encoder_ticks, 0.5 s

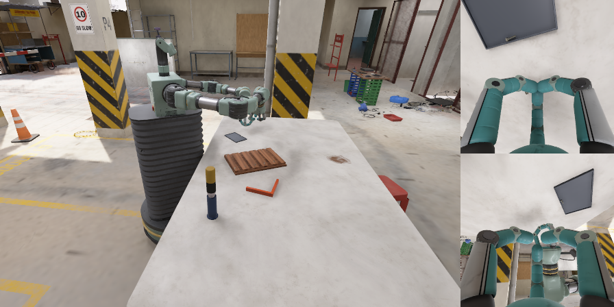R joints 86 52 -85 96 -94 72 67, 554 -190 167, 17 55 -82, -69 66 29, 14, tips 0 -15 133, 13 7 133, -13 7 133. L joints 78 10 -85 68 -121 94 145, 567 -22 51, -4 -23 -97, -46 87 -19, 0, tips 0 8 132, 7 -3 131, -7 -4 131. Torso joints 303. Base. Camera -172 -1520 702, 33 82 -47, 93 -38 0
3032,2643,1078,3144,976,2872,2815,14,0,-15,133,13,7,133,-13,7,133,2939,2164,1085,2822,670,3121,3700,0,0,8,132,7,-3,131,-7,-4,131,303,0,0,2048

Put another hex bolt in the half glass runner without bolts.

3027,2496,1075,3113,909,2833,2957,14,0,-15,133,13,7,133,-12,8,133,2847,2152,1244,2629,949,3047,2978,0,0,6,131,3,-1,129,-4,-3,129,303,0,0,2048
